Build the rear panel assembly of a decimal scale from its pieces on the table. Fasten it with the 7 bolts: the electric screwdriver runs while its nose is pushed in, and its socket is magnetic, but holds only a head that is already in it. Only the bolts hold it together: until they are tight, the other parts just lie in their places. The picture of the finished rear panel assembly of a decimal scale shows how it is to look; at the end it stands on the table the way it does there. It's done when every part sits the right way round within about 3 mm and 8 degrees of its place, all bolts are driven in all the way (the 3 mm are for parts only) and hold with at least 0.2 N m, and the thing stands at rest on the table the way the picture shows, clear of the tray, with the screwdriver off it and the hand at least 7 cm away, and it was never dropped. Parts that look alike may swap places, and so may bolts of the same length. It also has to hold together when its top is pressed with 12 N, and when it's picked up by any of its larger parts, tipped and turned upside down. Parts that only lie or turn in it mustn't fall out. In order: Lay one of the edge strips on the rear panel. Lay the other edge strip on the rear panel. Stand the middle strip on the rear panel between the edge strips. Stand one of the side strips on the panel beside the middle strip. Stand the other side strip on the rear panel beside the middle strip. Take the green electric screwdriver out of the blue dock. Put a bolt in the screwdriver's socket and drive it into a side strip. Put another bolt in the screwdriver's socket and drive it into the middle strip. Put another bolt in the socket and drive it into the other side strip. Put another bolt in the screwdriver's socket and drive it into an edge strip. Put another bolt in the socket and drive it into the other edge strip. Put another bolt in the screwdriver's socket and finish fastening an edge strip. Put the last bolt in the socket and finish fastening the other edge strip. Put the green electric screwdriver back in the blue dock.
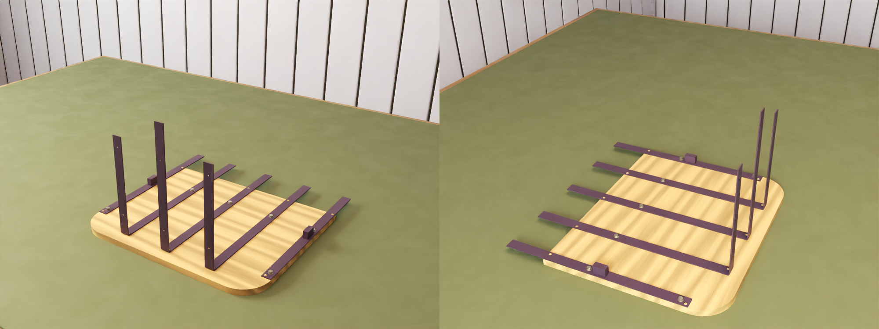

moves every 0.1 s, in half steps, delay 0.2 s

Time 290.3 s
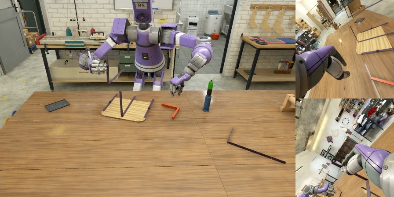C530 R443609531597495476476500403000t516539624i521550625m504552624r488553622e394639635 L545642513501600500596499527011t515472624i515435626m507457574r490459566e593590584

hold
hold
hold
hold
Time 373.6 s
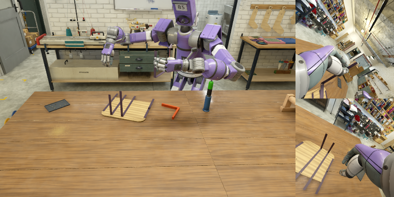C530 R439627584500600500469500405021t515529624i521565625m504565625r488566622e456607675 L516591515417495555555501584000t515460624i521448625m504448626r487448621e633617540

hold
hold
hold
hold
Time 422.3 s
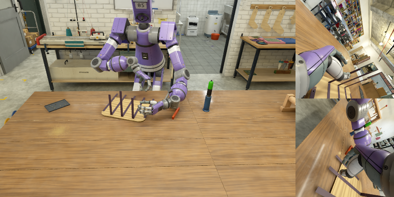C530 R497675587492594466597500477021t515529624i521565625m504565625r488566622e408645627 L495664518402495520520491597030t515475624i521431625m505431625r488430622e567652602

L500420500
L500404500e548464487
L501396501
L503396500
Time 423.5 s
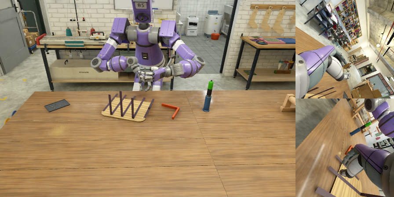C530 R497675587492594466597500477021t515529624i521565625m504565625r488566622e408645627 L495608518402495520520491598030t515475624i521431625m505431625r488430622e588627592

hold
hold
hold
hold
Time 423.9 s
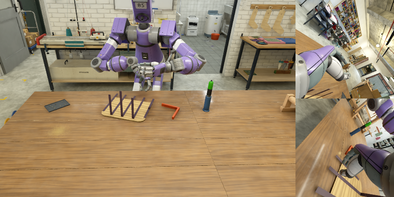C530 R497675587492594466597500477021t515529624i521565625m504565625r488566622e408645627 L495602518402495520520491598030t515475624i521431625m505431625r488430622e589623591

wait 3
B500502500
B501506501
B501512503
B502518505
L504500499 B503523506
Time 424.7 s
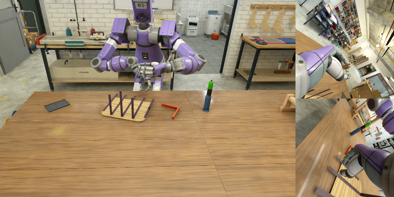C530 R498675587492594466597500477021t515529624i521565625m504565625r488566622e409645626 L495602518402495520520491598030t515475624i521431625m505431625r488430622e590623591

B503528507
B503531507
B503535508
B504535508
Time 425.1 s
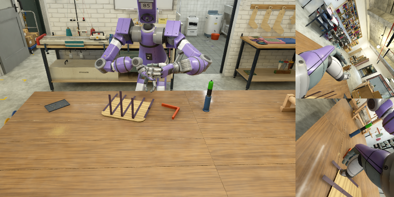C530 R508675584493594466598500478021t515529624i521565625m504565625r488566622e418645622 L507603515402495518518491598030t515475624i521431625m505431625r488430622e601623589

R500500500 B504536509
B504536509
B503534508
B503531507
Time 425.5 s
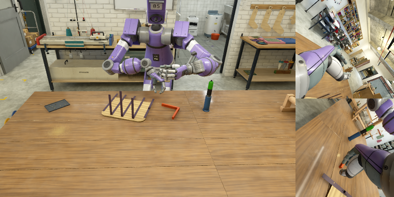C530 R525675579494594466598500481021t515529624i521565625m504565625r488566622e434645614 L525602510401495516516491598030t515475624i521431625m505431625r488430622e617623586

B503527506
B503523506
B502517505
B501512503
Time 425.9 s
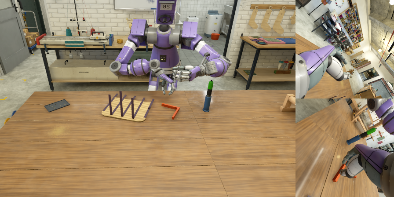C530 R540675575494594466599500483021t515529624i521565625m504565625r488566622e448645609 L542602506401495513514491599030t515475624i521431625m505431625r488430622e632623584

hold
hold
hold
hold
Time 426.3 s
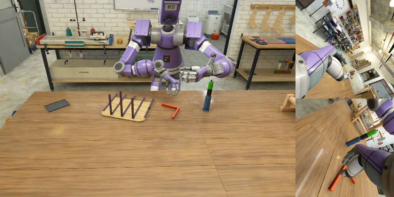C530 R546675573494594465599500484021t515529624i521565625m504565625r488566622e454645606 L549602504401495512513491599030t515475624i521431625m505431625r488430622e638623584

hold
hold
hold
hold
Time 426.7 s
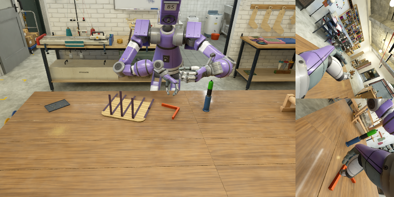C530 R546675573495594465599500484021t515529624i521565625m504565625r488566622e453645606 L548602504401495512513491599030t515475624i521431625m505431625r488430622e637623584

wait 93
R490498496501504501500 L511500503t500507500i500494500m499493500r500494500
R472494488504510501500 L530502508497498500500t500512500i500488500m499488500r500488500
R452488479508518503500 L553502515496496501500t500516500i500484500m500484500r500484500
R434484472511524503500 L573502524496494501500t500517500i500483500m500483500r500485500
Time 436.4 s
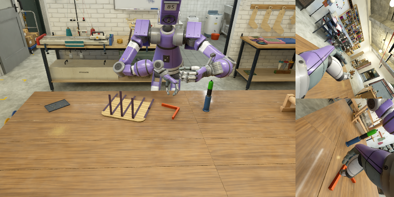C530 R545675573494594466599500483021t515529624i521565625m504565625r488566622e453644606 L549602505401495512513491599033t515477624i521429625m504429625r488429622e638623584

R421478468513528502500 L586502528494494500500t500518500i500484500m500483500r500484500
R413472467514532500500 L591506528494496500500t500517500i500485500m500483500r500486500
R411468469514532500500 L591510528494496500500t500514499i500489500m500486500r500488500
R410464467513532499500 L591512531494496500500i500493499r500492500
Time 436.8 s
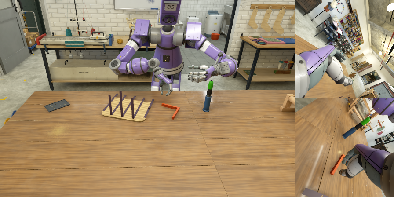C530 R532672568488596475594503467021t515529624i521565625m504565625r488566622e445640608 L564603509400495508509494599075t515498624i521407626m504408625r488408622e645624594

R414460469509532497500 L587514535496496501500i500497499r500494499
R416456470507530496500 L583518537496496501500e509528558
R416448473507530493500 L581524538r500498500e499538557
R417444477506530492500 L579530538499498499500
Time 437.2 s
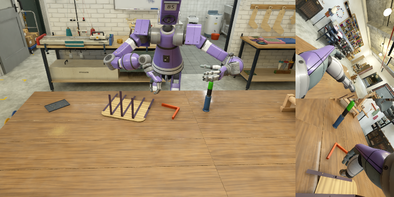C530 R513664562485598486584506447021t515529624i521565625m504565625r488566622e435632613 L583605515400496505505498600096t515512623i522395625m504394625r488395622e652624607

R418444479504528490500 L571532542499498499500
R417444477503528492500 L564538544499498499500
R414446477503530492500 L556546546
R411450474502530493500 L549552547500500500500
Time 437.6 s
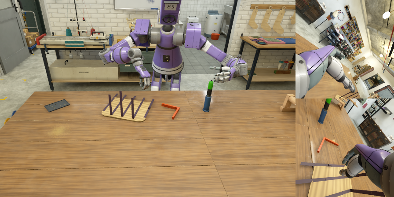C530 R495653557489599494571503430021t515529624i521565625m504565625r488566622e426623620 L599611524400497502502500600096t515512623i522395624m504394625r488393622e653630619

R413454476502530493500 L543554547501498499500
R411458474500532494500 L540556547500498497500
R410462473501532496500e483466525 L535560547499498499500
R409464472501532496500 L530564549499498499500
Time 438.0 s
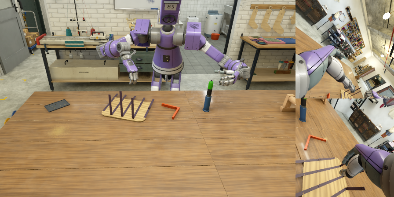C530 R477642552494600497554500416021t515529624i521565625m504565625r488566622e420615628 L610621533400498500500500600096t515512623i522395624m504394625r488393622e651635630

R409464472501532496500 L526564550500498497500
R406466472501532496500 L523566550500498497500
R413472473500530497500 L520562547e484516538
R424476476500526500500 L516556543500498500500
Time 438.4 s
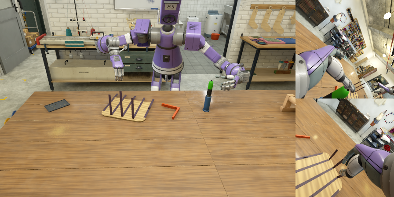C530 R458634547498600499533500406021t515529624i521565625m504565625r488566622e417608632 L616634544400499498498500600096t515512623i522395624m504394625r488393622e647641640

R438482482500522500500 L514546534500498497500
R454486486500516500500 L508534526
R469492491500510500500 L503522514
L500510506
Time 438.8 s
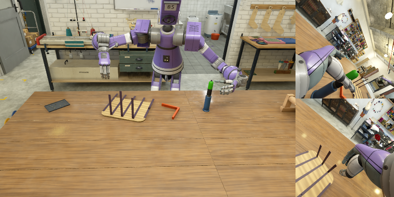C530 R441628542500600499514500401021t515529624i521565625m504565625r488566622e416607632 L620646553400500496496500600096t515512623i522395624m504394625r488393622e643644648

hold
hold
hold
hold
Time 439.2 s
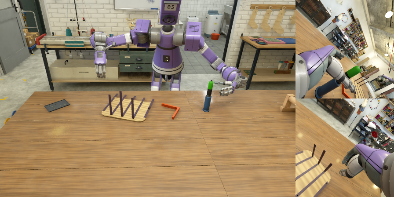C530 R437627540500600500509500400021t515529624i521565625m504565625r488566622e416606631 L621649555400501497497500600096t515512623i522395624m504394625r488393622e642645649

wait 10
L494500500
L476500501
L455500502
L436500503
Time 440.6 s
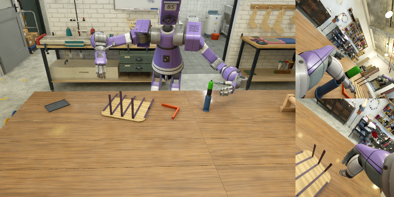C530 R437627540500600499509500400021t515529624i521565625m504565625r488566622e416606631 L620649555400501497497500600096t515512623i522395624m504394625r488393622e642645649

L425502503e484508521
L424500502
L432500502
L448500501
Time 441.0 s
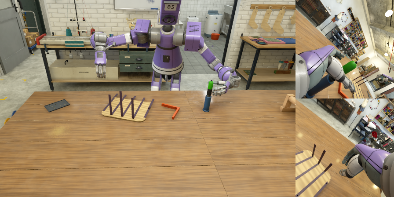C530 R437627541500600499509500400021t515529624i521565625m504565625r488566622e416606631 L608649555400501497497500600096t515512623i522395624m504394625r488393622e639647653

L463500499
L470500498
L476500498
L486500500
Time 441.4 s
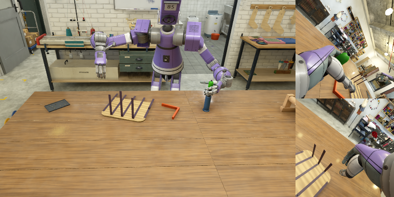C530 R437627540500600500509500400021t515529624i521565625m504565625r488566622e416606631 L596649555400501497497500600096t515512623i522395624m504394625r488393622e636649655

hold
hold
hold
hold
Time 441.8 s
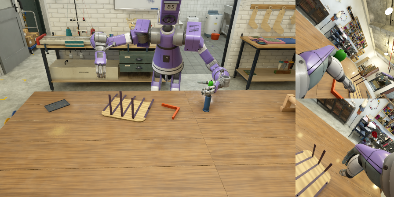C530 R437627540500600499509500400021t515529624i521565625m504565625r488566622e416606631 L592649555400501497497501600096t515512623i522395624m504394625r488393622e636649655

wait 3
Lt502496501i500511503m500503500
Lt508478504i500544497m501523498r500513502
Lt514451498i499564471m501559475r501551490
Lt515436482i499547441m501558452r502567461
Lt509448476i499516449m500534446r502548438
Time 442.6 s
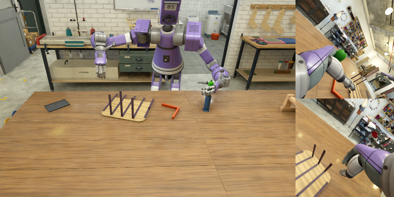C530 R437627540500600499509500400021t515529624i521565625m504565625r488566622e416606631 L592649555400501497497500600082t518505625i522414628m504402625r488397623e636649655

Lt504475484i500498474m500509469r502516451
Lt502490491i500496491
Lt501494495i500496492m500500494r500498491
Li500496491m501500493r500497491
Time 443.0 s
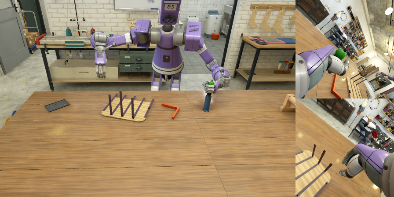C530 R437627541500600499509500400021t515529624i521565625m504565625r488566622e416606631 L592649555400501497497500600000t533441607i520461572m505461573r490464568e636649655

Lt500497498i501495491m501499492r500497490
Li501494491m500499492r500496491
Lt500497498i501493490m500498491r500495491
Lm500497491r500494490
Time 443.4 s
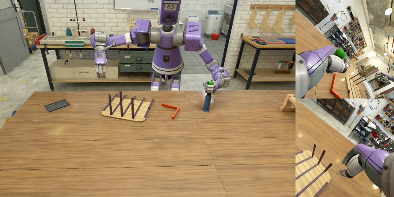C530 R437627540500600499509500400021t515529624i521565625m504565625r488566622e416606631 L592649555400500497497501600000t534437604i520462569m506462570r490466565e635650655

Li501492490m500497490
Li501492489m500496490r500494490
Li501491489r500493489
Lm500494491
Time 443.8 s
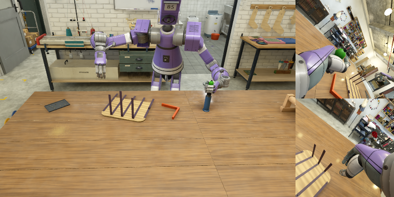C530 R437627540500600499509500400021t515529624i521565625m504565625r488566622e416606631 L591649555400500497497501600000t535437603i520462569m505463569r490466564e635650654

Lr499492489
Lm500493491r499492489
hold
Lm501493491r500492488
hold
Li500491489
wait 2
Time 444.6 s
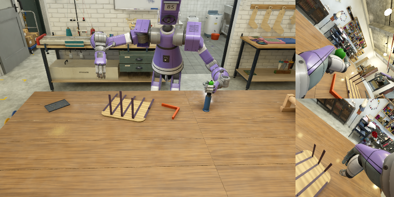C530 R437627540500600500509500400021t515529624i521565625m504565625r488566622e416606631 L591649555400499497497501600000t535437603i520462568m506464567r490466562e635650654

Li501491489
hold
hold
Lm500492492
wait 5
Lm500493491
Li501491488r500492488
hold
hold
hold
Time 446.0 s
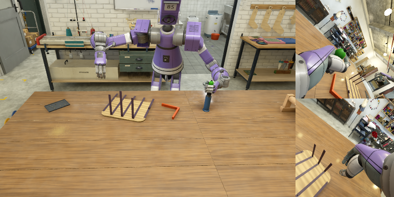C530 R437627540500600499509500400021t515529624i521565625m504565625r488566622e416606631 L591649555400499497497501600000t535437603i520463568m505463568r490466562e635650654

L506494500500498497500
L503478500499498499500
L503456500497498500500
L500434500i501491489e528474503
L496422499r500491490
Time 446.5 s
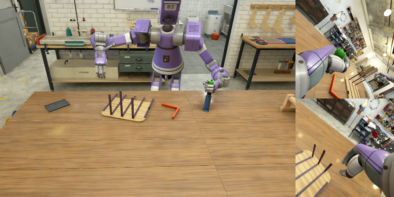C530 R437627540500600500509500400021t515529624i521565625m504565625r488566622e416606631 L591647555400499497497501600000t535437603i520463568m505464568r491467561e635650655

L496416499
L499418501500498500500
L501424501
L501434501e527468493
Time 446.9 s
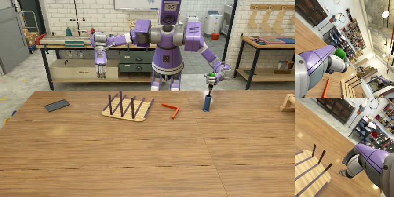C530 R437627540500600499509500400021t515529624i521565625m504565625r488566622e416606631 L591632555400499496496502600000t535437603i520463568m505464567r491467561e642644654

L500452500i502490490r500491491
L493462493500502497500
L479468481500506494500
L464480463502512490500
